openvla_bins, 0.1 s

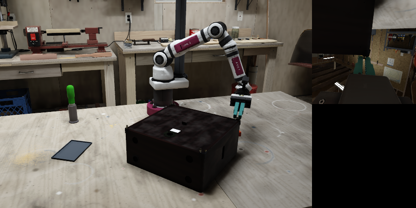R 308 43 1055, -35 47 -81, 94 13 -33, 6. Camera 553, 0 -94 -34

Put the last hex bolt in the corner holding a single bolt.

128 129 129 128 128 128 0
